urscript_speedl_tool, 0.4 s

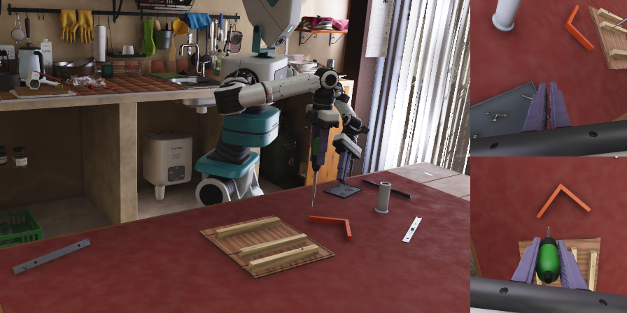R 287 468 1540, 0 100 0, 36 0 -93, 30. L 442 629 1841, -23 69 -69, -72 -59 -36, 6. Base. Camera 702, 2 29 96, 100 -5 0

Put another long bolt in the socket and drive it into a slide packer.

speedl(in_tool([-0.140, 0.118, 0.003, 0.01, -0.01, 0.39]), a=5) # right
rq_move(255) # right
speedl(in_tool([-0.002, -0.007, 0.004, 0.37, -0.18, -0.56]), a=5) # left
rq_move(239) # left
set_base([0.000, 0.000, 0.000])
